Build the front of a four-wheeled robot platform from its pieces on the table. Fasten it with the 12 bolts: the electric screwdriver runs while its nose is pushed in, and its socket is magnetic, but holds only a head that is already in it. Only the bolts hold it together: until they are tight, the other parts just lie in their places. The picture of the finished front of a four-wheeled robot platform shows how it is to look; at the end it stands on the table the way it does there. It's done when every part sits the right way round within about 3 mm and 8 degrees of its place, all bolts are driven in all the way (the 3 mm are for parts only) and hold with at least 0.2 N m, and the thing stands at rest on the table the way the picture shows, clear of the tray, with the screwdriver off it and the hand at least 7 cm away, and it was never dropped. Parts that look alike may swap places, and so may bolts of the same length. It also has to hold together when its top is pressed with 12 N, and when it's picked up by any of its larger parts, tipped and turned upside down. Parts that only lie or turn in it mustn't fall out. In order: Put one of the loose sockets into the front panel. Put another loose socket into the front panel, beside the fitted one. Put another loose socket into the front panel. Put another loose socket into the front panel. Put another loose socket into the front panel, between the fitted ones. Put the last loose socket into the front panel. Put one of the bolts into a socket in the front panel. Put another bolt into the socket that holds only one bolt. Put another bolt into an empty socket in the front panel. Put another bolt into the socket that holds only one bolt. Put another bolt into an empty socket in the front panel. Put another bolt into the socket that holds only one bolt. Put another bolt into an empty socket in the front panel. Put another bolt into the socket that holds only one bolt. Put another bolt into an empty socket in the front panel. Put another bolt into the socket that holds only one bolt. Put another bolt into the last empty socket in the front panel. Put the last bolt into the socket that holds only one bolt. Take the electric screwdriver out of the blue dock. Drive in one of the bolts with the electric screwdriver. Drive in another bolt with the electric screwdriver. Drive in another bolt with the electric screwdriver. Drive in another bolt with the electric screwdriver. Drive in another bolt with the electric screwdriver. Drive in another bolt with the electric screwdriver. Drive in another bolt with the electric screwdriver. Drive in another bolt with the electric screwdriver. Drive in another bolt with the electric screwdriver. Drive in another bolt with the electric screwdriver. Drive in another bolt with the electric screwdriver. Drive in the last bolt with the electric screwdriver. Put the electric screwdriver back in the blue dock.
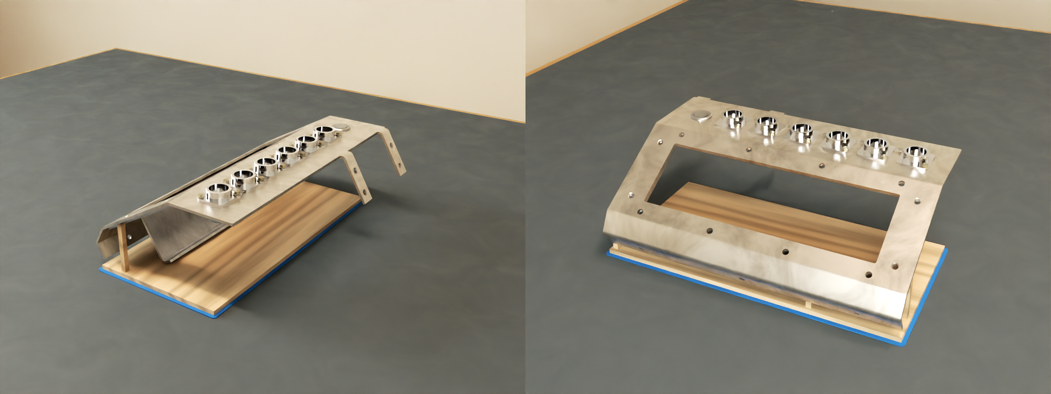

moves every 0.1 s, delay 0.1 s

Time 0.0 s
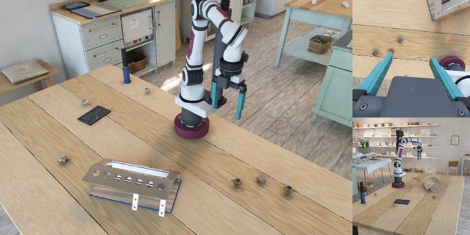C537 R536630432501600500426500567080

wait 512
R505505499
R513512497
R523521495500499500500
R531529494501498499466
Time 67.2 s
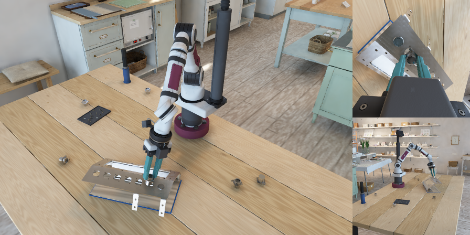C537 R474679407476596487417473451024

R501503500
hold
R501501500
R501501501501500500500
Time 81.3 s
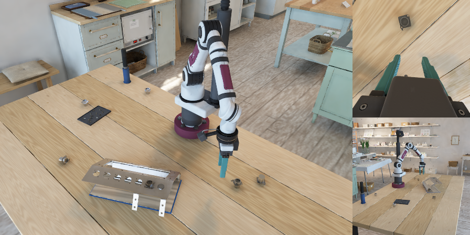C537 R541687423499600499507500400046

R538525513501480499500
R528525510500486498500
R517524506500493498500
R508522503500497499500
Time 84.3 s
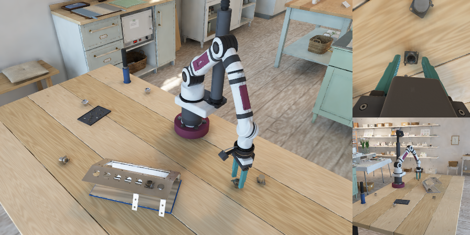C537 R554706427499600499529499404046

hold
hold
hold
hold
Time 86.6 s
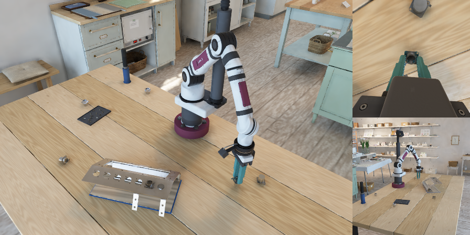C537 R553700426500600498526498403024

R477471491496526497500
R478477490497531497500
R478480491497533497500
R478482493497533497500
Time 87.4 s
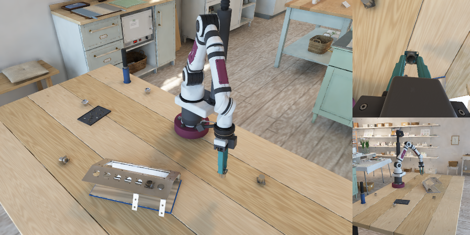C537 R534682420504599486443491418024

R474490495499533496500
R474491494499533496500
R473492495499533496500
R473493496499533496500
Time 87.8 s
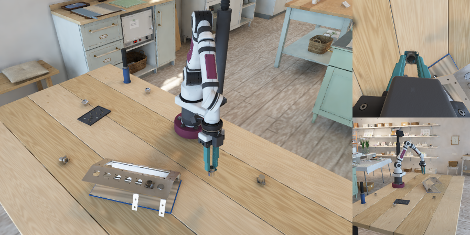C537 R524678418504599483411496454024

R472493497499533495500
R472494496499533495500
R472495496499533495500
R472496497499533495500
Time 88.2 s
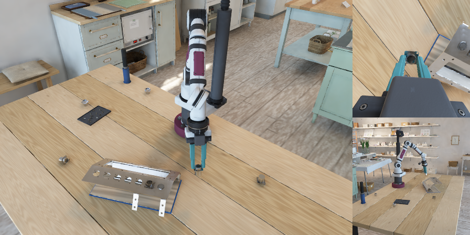C537 R512676416503598481400503501024

R471495497499533495500
R471495496499533495500
R471494496498533495500
R472494497498532495500
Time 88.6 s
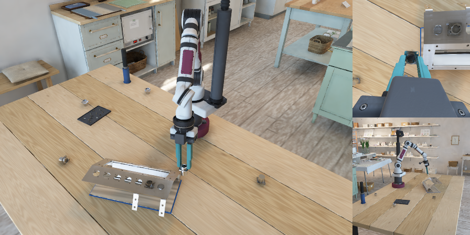C537 R500674415501598479412511547024

R472494496498532495500
R471495496498533495500
R471495496497533494500
R471496496497532494500
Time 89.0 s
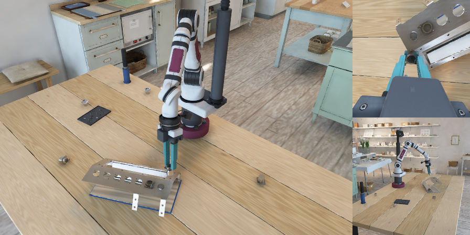C537 R488671413499597476444519581024

R472497496497532494500
R472497496497533494500
R471497497496533494500
R470500498497531494500
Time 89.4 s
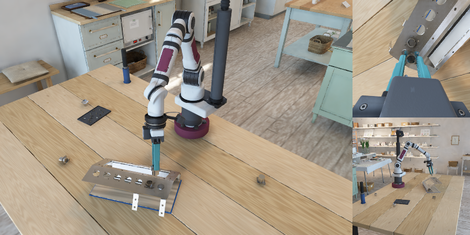C537 R476670411496596474489526596024

R471508498499525495500
R475514497500518497500
R485517498500510499500
R494516499500504500500
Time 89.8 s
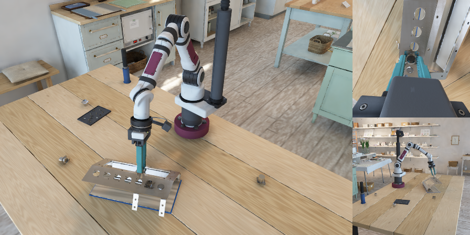C537 R465674410494596474523526594024

R499510499
hold
R501500500
hold
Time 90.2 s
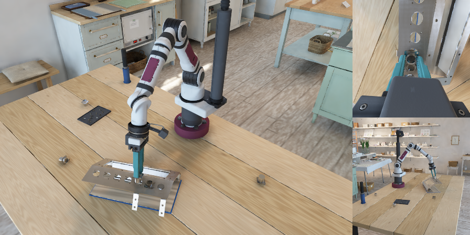C537 R464677410494596474524527593024

hold
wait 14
R500501500
R501503500501500499500
R502504500
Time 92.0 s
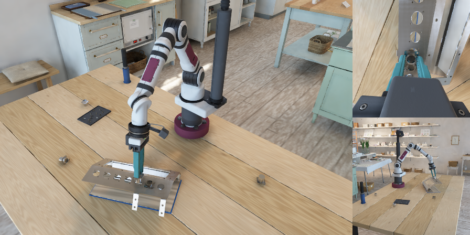C537 R465678410494597475524526593024

R501504500
R500504500
R500502501
hold
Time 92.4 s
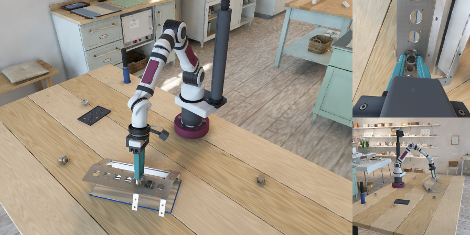C537 R465679410495597475524526594024

R500500501501500500500
R500501501
R500502501502500499500
R500502500503500499500
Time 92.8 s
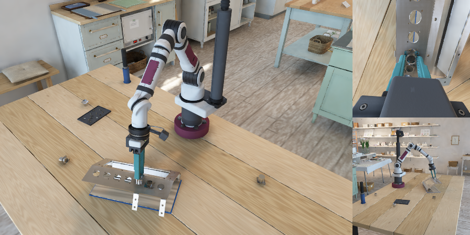C537 R465680410495597476524524594024

R500502499506500498500
R500501499507500498500
R499501498509500498500
R499501498509500497500
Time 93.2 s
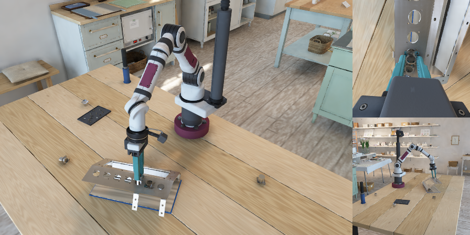C537 R465680410497599487525513596024

R499502497509500497500
R499503497508500498500
R499504498506500499500
R500505499504500499500
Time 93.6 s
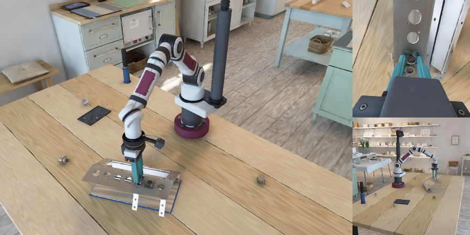C537 R464681409501600499525501597024

R500506500
R500506500
R500505500
R500504500
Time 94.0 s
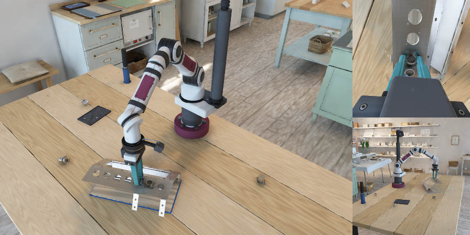C537 R464684409501600501525499597024

R501503500
R501502500
R501503500
hold
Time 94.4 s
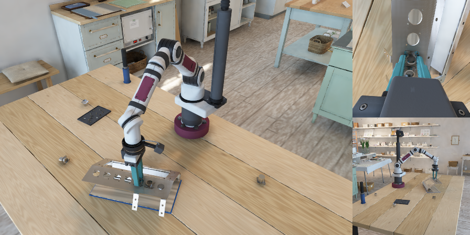C537 R464685409501600501525499597024

R501503501
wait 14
R501503500500500500514
R501502500500500500504
R501501500
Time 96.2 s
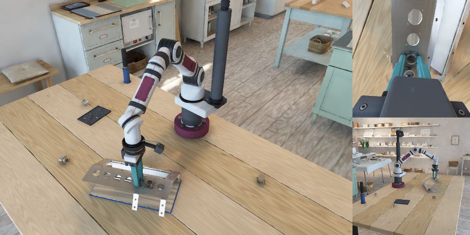C537 R464685409501600501525499597028

hold
hold
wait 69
R500498499
R500495499
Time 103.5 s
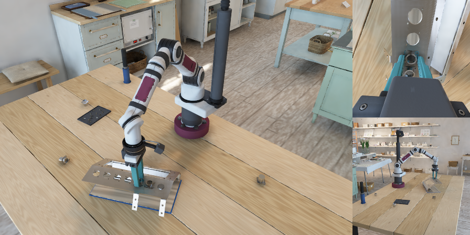C537 R464685409501600500525499597028

R499491501
R496486507
R490484517
R481486530500502500500
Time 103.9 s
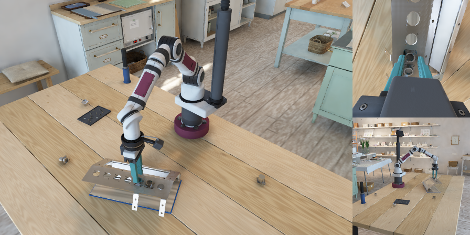C537 R463679412501600500525500597028

R475491540501504499518
R472497546501507500500
R471502549501509500500
R470504550501511500500
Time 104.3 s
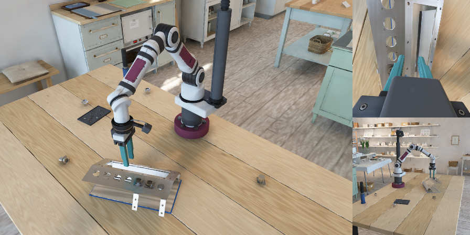C537 R451678430501600499533500594043

R470503551501512500500
R473502554501513500500
R477501554501513501500
R480501553502512501500
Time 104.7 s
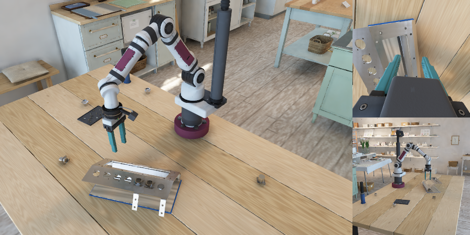C537 R440678451501600498550501587046

R482502553502512500500
R485504555502513500500
R488505556501513500500
R490504555501513500500
